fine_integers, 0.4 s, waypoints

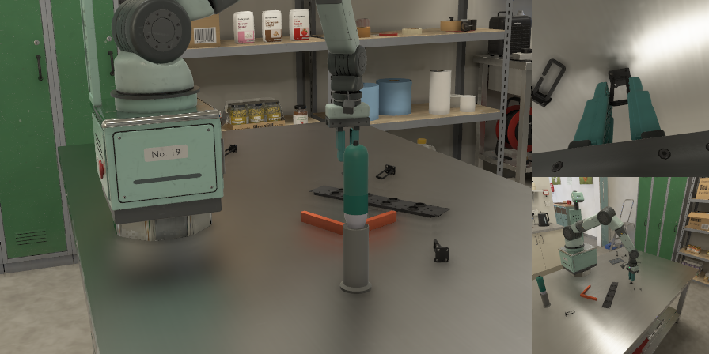R 475 169 55, 0 0 -100, -98 20 0, 20. Camera -203 -1332 449, 29 92 -26, 95 -31 -3
47461,16893,5504,19829,-24362,7,2045

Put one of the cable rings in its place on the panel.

45465,4159,7905,24718,-19312,-29,16
